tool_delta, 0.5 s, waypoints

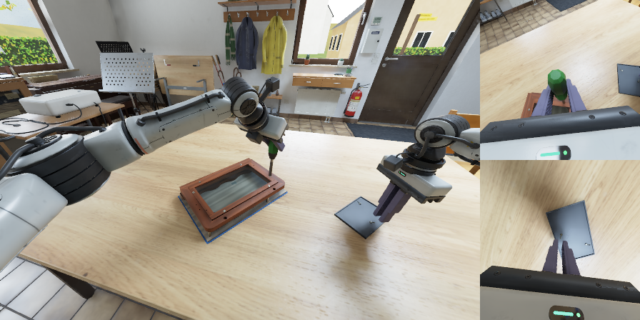R 407 400 324, 0 100 0, -10 0 100, 10. L 116 264 493, 45 70 55, 77 0 -64, 30. Base. Camera 438, 0 55 84, 100 0 0

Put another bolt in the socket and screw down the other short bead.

R500500500 L495500505500500500470 B500500500
